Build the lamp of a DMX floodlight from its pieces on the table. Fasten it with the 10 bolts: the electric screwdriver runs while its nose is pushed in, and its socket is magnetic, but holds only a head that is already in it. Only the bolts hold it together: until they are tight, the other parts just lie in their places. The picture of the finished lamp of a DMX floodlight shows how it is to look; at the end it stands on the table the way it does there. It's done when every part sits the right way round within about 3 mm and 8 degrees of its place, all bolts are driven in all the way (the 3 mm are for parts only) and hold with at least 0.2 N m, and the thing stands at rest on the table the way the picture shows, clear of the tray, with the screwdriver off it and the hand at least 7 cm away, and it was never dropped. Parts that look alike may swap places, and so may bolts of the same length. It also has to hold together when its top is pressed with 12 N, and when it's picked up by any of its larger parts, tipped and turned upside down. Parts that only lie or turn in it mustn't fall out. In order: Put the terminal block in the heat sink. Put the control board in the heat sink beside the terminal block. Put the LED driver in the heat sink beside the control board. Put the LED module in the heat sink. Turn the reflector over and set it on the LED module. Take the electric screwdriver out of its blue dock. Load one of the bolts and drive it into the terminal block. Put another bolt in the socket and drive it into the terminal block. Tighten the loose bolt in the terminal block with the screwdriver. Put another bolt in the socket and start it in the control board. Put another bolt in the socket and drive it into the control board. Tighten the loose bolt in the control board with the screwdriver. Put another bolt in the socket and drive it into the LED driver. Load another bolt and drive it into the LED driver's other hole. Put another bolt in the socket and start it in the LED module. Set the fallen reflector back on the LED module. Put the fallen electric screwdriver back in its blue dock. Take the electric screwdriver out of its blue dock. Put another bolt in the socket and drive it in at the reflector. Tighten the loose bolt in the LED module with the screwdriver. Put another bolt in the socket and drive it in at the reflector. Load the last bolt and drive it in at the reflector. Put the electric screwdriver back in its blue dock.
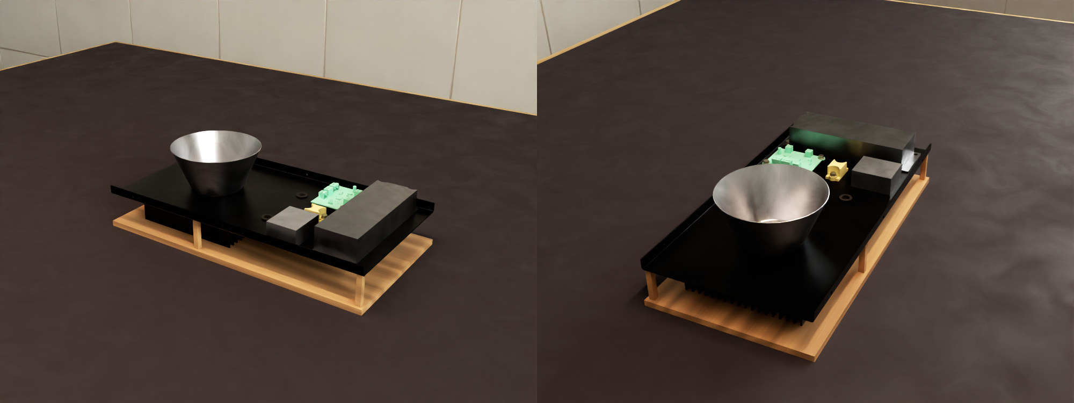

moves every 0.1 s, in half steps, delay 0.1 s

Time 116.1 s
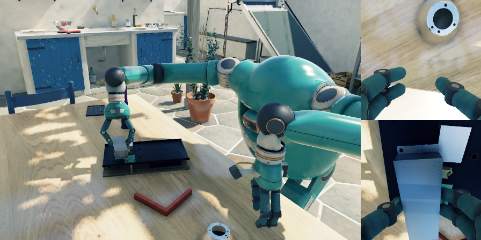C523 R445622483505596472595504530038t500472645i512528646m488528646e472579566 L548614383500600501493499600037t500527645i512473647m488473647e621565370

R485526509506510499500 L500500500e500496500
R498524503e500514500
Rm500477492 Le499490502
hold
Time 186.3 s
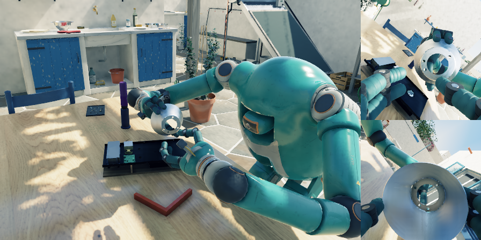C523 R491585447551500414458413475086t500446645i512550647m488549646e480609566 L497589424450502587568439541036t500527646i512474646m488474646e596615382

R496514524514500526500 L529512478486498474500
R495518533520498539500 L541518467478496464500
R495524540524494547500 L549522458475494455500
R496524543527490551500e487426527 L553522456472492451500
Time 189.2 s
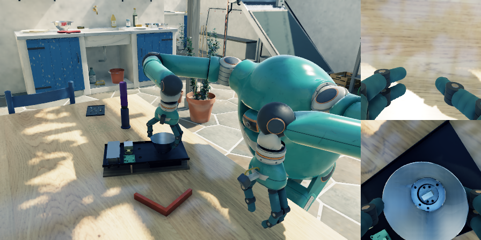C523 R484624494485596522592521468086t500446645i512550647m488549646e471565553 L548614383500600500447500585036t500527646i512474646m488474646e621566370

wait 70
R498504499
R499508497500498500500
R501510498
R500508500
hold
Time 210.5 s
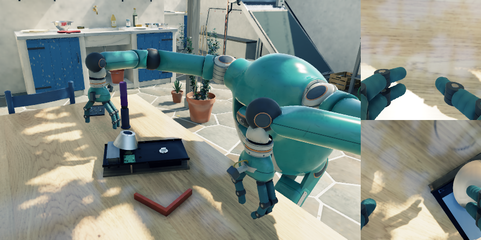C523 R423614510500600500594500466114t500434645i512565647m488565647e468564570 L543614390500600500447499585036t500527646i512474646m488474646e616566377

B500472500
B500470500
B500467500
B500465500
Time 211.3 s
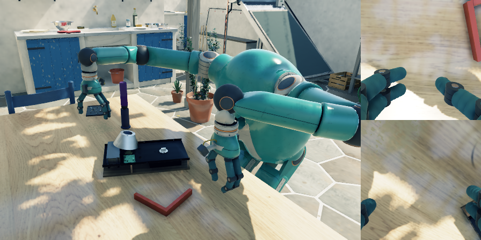C523 R408614535500600499594500466114t500434645i512565647m488565647e453564593 L528614415500600500447500585036t500527646i512474646m488474646e602566401

B500460500
B500460500
B500461500
B501461500
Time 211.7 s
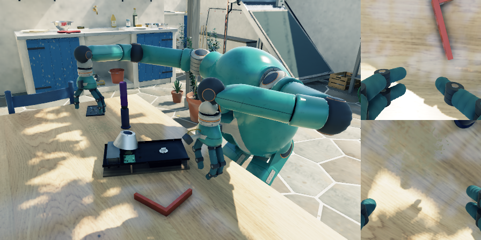C523 R399614550500600499594500466114t500434645i512565647m488565647e444564608 L519614430500600500447500585036t500527646i512474646m488474646e593566415

B501462500
B500463501
B500464501
B500465500
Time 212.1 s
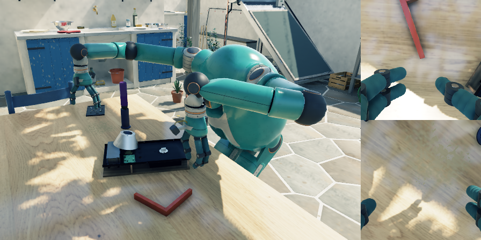C523 R390614563500600499594500467114t500434645i512565647m488565647e436564622 L510614444500600500447500585036t500527646i512474646m488474646e584566429

B500467500
B500469500
B500472500
B500475500
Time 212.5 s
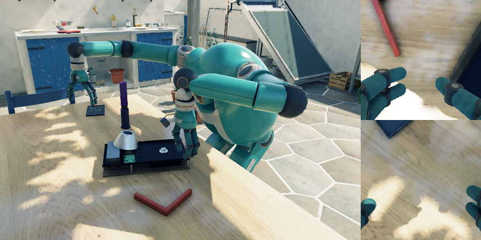C523 R383614575500600499594500466114t500434645i512565647m488565647e428564634 L503614456500600500447500585036t500527646i512474646m488474646e577566442

B500477500
B500480500
B500483500
B500486500
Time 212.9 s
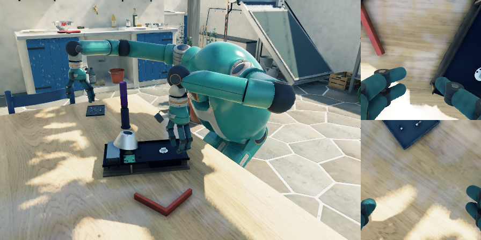C523 R378614583500600499594500466114t500434645i512565647m488565647e423564642 L498614464500600500447500585036t500527646i512474646m488474646e572566450

B500489500
B500493500
B500496500
hold
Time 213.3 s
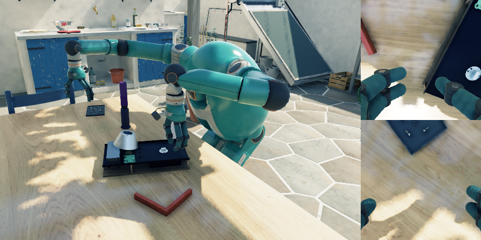C523 R376614587500600499594500466114t500434645i512565647m488565647e420564647 L496614467500600500447500585036t500527646i512474646m488474646e569566454

hold
hold
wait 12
L497498505500498500500t500509500i500492500m500492500
L492494516500492500500t500512500i500488500m500488500
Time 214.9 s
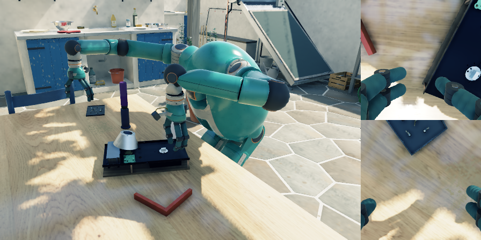C523 R376614587500600499594500467114t500434645i512565647m488565647e420564647 L496614467500600500447500585036t500527646i512474646m488474646e569566455

L481486533500482500500
L469478551500472500500
L461474568500464500500
L453470579500458500500e420500505
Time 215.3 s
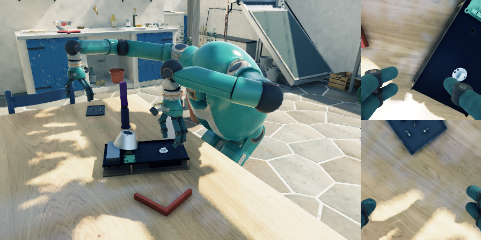C523 R376614587500600499594500466114t500434645i512565647m488565647e420564647 L492611474500600500437500577058t500538646i512463646m488463646e563568454

Re500500500 L450466584500456500500e414482511
L450464584500454500500e415466516
L453468584501454498500e418460523
Re500498500 L451462583502454501500e419454529
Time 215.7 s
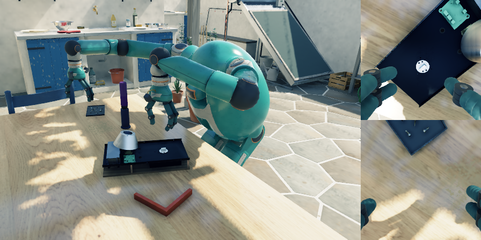C523 R376614587500600499594500467114t500434645i512565647m488565647e420564647 L483605489500600500418500557060t500539646i512462646m488462646e545565456

L453466584502454501500e422454532
L451470585500454500500e421460541
Re501494503 L447456585499454502500
L451466585502454501500e423466552
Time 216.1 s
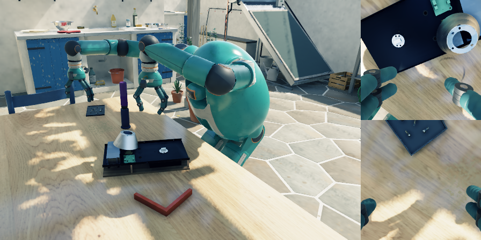C523 R376614587500600499594500466114t500434645i512565647m488565647e420563647 L471596509500600500403500523060t500539646i512462646m488462646e527555463

Re497512501 L453474584501454498500
L450460584501454503500e434458564
L453476586501456498500
L449462586501460503500e448442576
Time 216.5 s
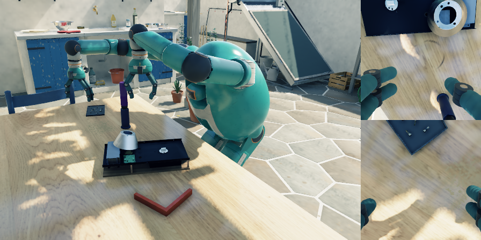C523 R376615587500600500594500466114t500434645i512565647m488565647e420565647 L460590527501600500401501489060t500539646i512462646m488462646e511550475

L449476586500466500500
L446484587502474501500
L447494589502482501500
L447496589
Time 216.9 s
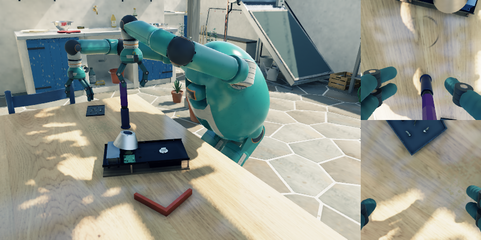C523 R376614587500600499594500466114t500434645i512565647m488565647e420564647 L449584546501600500407501464060t500539646i512462646m488462646e499541493

L450498587499496502500
L455502580
L464504562
L475504541
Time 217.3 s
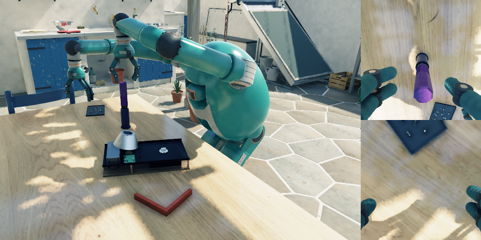C523 R376614587500600499594500466114t500434645i512565647m488565647e420564647 L439583562500600500409500459060t500539646i512462646m488462646e489540512

L487502523
L496500509
L499500502
hold
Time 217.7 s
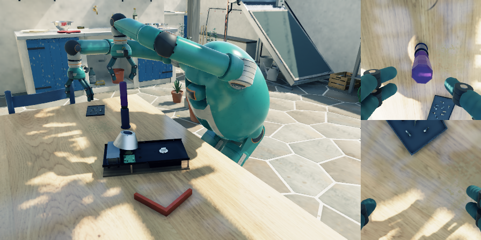C523 R376614587500600499594500467114t500434645i512565647m488565647e420564647 L434584570500600499409500459060t500539646i512462646m488462646e487540520

hold
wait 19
L500502500
L500510500
L500524500
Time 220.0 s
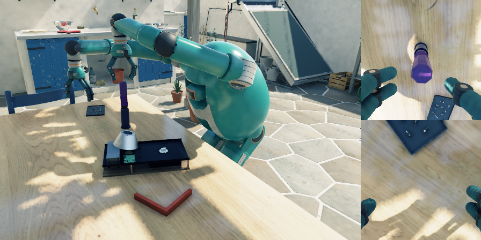C523 R376614587500600499594500466114t500434645i512565647m488565647e420564647 L434584570500600500409500459060t500539646i512462646m488462646e487540520

L498546499
L499566497500502500500
L501578498
L501580498
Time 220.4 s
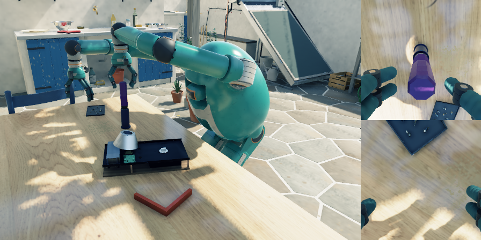C523 R376614587500600499594500466114t500434645i512565647m488565647e420564647 L434593570500600500408500460060t500539646i512462646m488462646e486545517

L498570499
L498558499
L500542500
L500528500
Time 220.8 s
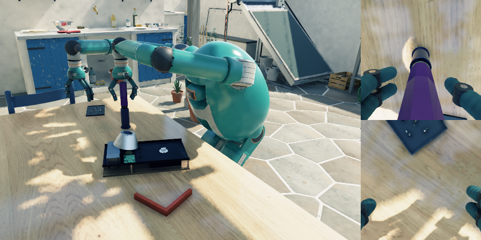C523 R376614587500600499594500467114t500434645i512565647m488565647e420564647 L434609570500600500408500460060t500539646i512462646m488462646e485553515

L500516500
Le501496498
hold
Lt500496500i500503500m500503500
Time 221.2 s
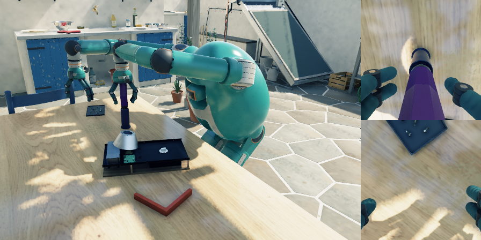C523 R376614587500600499594500466114t500434645i512565647m488565647e420564647 L434612570500600500408500460060t500539646i512462646m488462646e484554514

Lt500488500i500512500m500512500
Lt500488500
Lt500488500i500512500m500512500
Lt500489500i500512500m500512500
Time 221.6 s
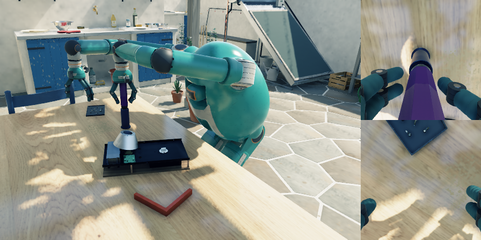C523 R376614587500600499594500466114t500434645i512565647m488565647e420564647 L434612570500600500408500460043t500530646i512470647m488470646e484554514

Lt500494500i500505500m500505500
Lt500499500i500505500m500505500
Lt500496498i500502499m500502499
Lt500490496i500506498m500506498
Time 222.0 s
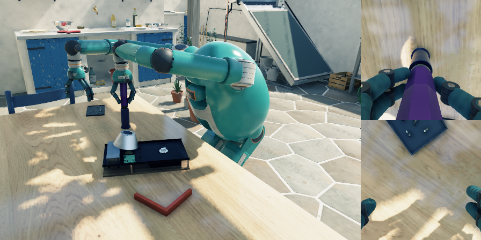C523 R376614587500600499594500466114t500434645i512565647m488565647e420564647 L434612570500600500408500460027t500523646i512479647m488479647e484554514

Lt500483494i500510497m500510497
Lt500481493i500513496m500513496
Li500514495m500514495
hold
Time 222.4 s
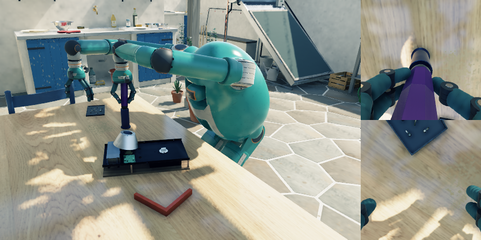C523 R376614587500600499594500466114t500434645i512565647m488565647e420564647 L434612570500600500408500460023t500520645i512480646m488480646e484554514

Lt500484494i500513496m500513496
Li500512496m500512496
Lt500485494
hold
hold
hold
hold
hold
hold
hold
hold
hold
hold
hold
hold
hold
hold
hold
hold
hold
hold
hold
hold
Lt500486495
hold
hold
hold
hold
hold
Lm500511496
Li500511496
hold
hold
hold
hold
hold
hold
hold
Li500512496
Lm500512496
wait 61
Lt500487496
hold
hold
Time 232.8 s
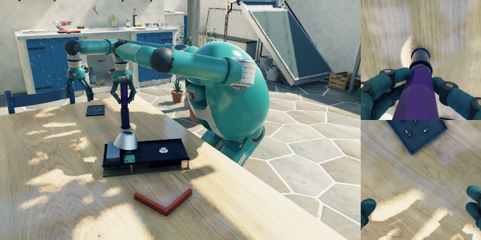C523 R376614587500600499594500466114t500434645i512565647m488565647e420564647 L434612570500600500408500460023t500520645i512480646m488480646e484554514

Lt500486495i500511496m500511496
hold
Lt500487495i500510496m500510496
hold
Lt500490497i500507498m500507498
Lt500497499i500503499m500503499
Lt500501500i500499500m500499500
Lt500502500i500498500m500498500
Lt500503500i500497500m500497500
Lt500504500i500496500m500496500
Lt500512500i500487500m500487500
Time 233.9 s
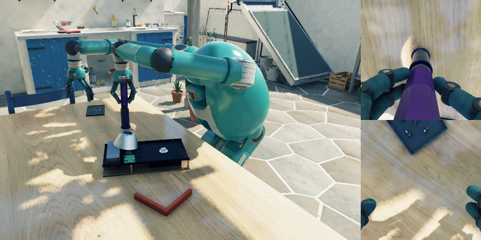C523 R376614587500600499594500466114t500434645i512565647m488565647e420564647 L434612570500600500408500460027t500523646i512479646m488478646e484554514

Lt500519499i500480500m500480500
Lt500517499
Lt500510500
Lm500496500
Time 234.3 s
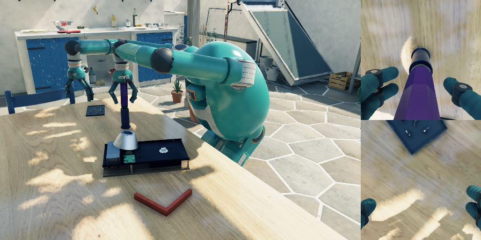C523 R376614587500600499594500466114t500434645i512565647m488565647e420564647 L434612570500600500408500460062t500540645i512462647m488461646e484554514

hold
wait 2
L500498500
L498490499
L498476499
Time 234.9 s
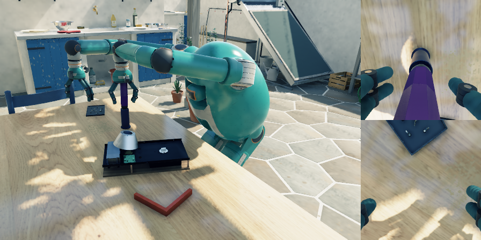C523 R376614587500600499594500466114t500434645i512565647m488565647e420564647 L434612570500600500408500460069t500544646i512458646m488457646e484554514

L500456500
L502438501
L500428500
L500424500
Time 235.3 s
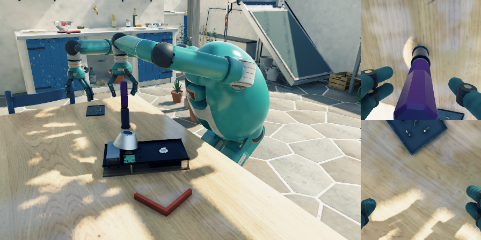C523 R376614587500600499594500466114t500434645i512565647m488565647e420564647 L434601570500600500408500460069t500544646i512458646m488457646e485549515

L500426500
L500432500
L500450500
L500468500
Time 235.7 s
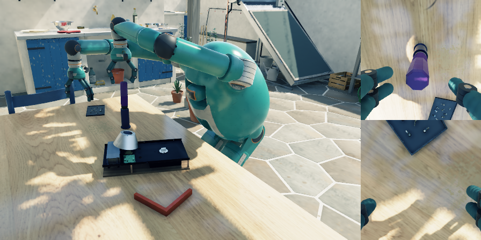C523 R376614587500600499594500466114t500434645i512565647m488565647e420564647 L434586570500600500408500460069t500544646i512458646m488457646e487542518

hold
L500496500
L500500500
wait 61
L501500498
R499502490499494502500 L507504490
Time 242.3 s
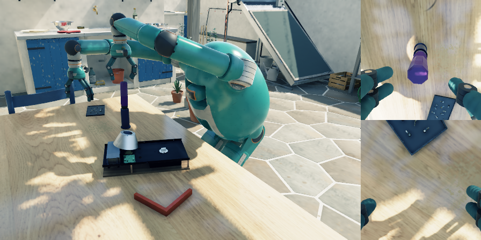C523 R376614587500600499594500466114t500434645i512565647m488565647e420564647 L434583570500600500408500460069t500544646i512458646m488457646e488540519

R496504476498486506500 L514508475500502500500
R492506454495474511500 L527512451
R488508435495462516500 L540518431501504498500
R487510425495456518500 L549524417501506498500
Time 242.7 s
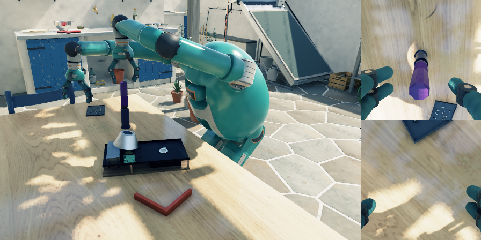C523 R374615580495600496598504480114t500434645i512565647m488565647e420565644 L439585562500600500408499461069t500544646i512458646m488457646e489540512

R486510426496456521500 L553526411500506500500
R488508445496466517500 L556526407500506500500
R492504464498478511500 L556528407501506498500
R495502482500488507500 L556528407501506498500
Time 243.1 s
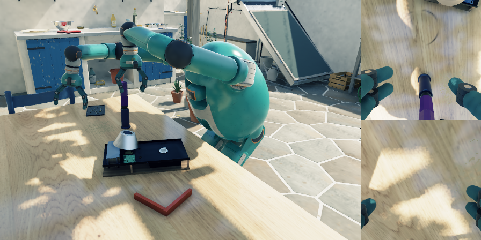C523 R372617566484598491598516508114t500434645i512565647m488565647e419567636 L450591543499600500406499466069t500544646i512458646m488457646e499543491

L556528407
L555528409498504499500e573514428
L553528408498506499500
L553528408499506497500
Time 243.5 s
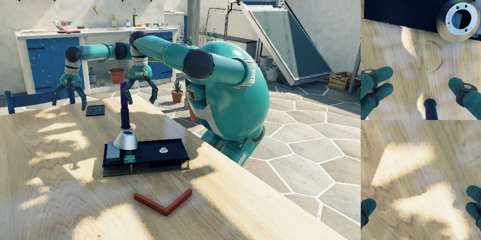C523 R371617564482598490598519511114t500434645i512565647m488565647e419567635 L462597524499600500405499469069t500544646i512458646m488457646e514548473

L556530407499506497500
L555526405500506500500
L555528405500506500500
L554528406500506500500
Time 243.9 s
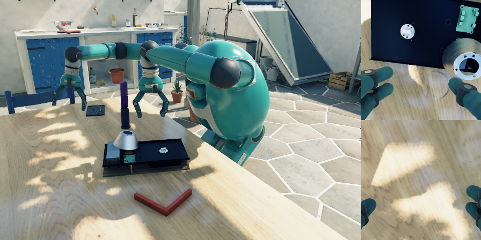C523 R371617565482598490598519511114t500434645i512565647m488565647e419566635 L474603503499600500404499473069t500544646i512458646m488457646e533552462

L555528409498506499500
L555528409498504499500
L555526409500504500500
L552524412500506500500
